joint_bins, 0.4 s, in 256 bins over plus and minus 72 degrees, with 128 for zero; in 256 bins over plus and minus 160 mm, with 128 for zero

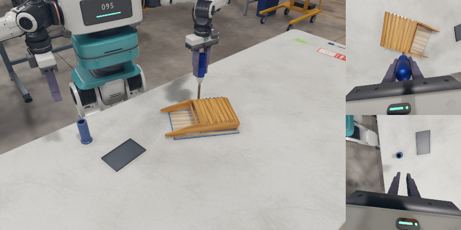R joints 84 66 -65 121 -82 108 -33, 368 -290 271, 0 0 -100, 100 0 0, 22. L joints 88 62 -82 117 -88 96 -124, 402 276 210, 0 0 -100, 3 -100 0, 37. Torso joints 375. Base. Camera 1227 -339 809, -67 39 -63, 51 86 0

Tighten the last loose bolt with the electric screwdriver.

128 128 128 128 128 128 128 44 128 128 128 128 128 128 128 54 128 128 128 128
